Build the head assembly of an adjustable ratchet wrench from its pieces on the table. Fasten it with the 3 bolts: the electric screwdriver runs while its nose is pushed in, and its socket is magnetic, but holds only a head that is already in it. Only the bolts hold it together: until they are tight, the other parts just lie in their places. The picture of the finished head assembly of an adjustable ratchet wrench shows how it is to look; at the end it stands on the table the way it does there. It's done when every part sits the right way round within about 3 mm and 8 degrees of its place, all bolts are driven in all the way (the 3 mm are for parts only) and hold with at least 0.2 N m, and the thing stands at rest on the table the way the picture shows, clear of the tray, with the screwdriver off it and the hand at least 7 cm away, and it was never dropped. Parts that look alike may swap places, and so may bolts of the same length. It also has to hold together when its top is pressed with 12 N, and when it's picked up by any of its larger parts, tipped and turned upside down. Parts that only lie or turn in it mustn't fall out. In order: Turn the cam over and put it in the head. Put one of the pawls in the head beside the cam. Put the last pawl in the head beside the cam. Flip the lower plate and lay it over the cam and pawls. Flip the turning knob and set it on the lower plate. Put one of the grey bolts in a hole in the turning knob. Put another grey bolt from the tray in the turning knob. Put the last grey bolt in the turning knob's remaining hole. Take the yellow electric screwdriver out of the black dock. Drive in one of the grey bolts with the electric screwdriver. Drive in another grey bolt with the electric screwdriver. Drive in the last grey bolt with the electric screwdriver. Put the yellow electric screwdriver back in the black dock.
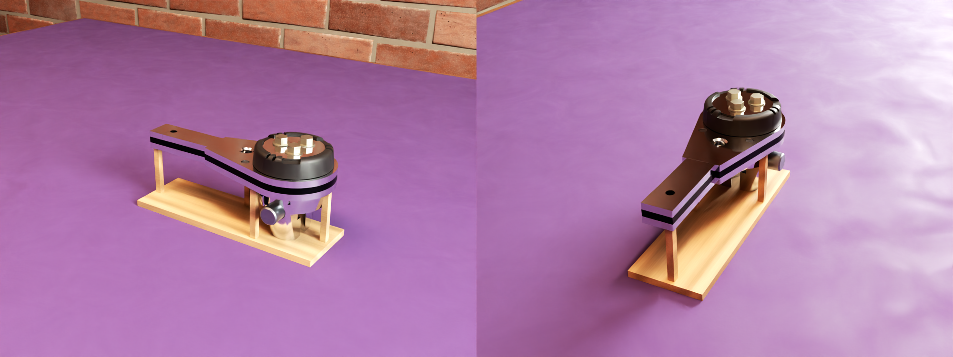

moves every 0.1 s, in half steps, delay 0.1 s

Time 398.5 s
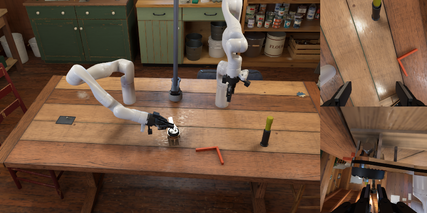C538 R507800589594535496500511599013e375722614 L590758599500600500461499408081e596651674

R499510499511500503500
R499510499510500501500
R499508499510500501500
R499506499508500500500
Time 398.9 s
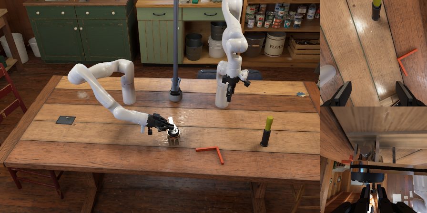C538 R507802589593536499500502600013e379719613 L590758599500600500461499408081e596651674

R499504499506500500500
hold
hold
R500500500
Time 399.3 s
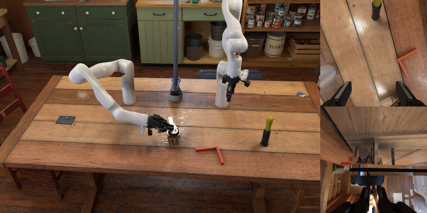C538 R507802588593536500500501600013e380719612 L590758599500600500461499408081e596651674

hold
hold
R500500500500500500514
R500500500500500500507
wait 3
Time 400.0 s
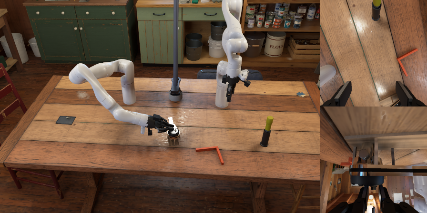C538 R507802589593536500500501600020e380719612 L590758599500600500461499408081e596651674

hold
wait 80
R497496500
R493492502
R480488503497498503500
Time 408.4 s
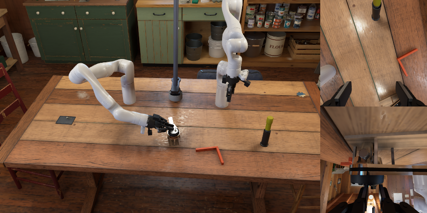C538 R506801589593536500500501600020e379718613 L590758599500600500461499408081e596651674

R466486506493496504503
R448486511483492506503
R431492517475488512496
R417500523466484515500e470450554
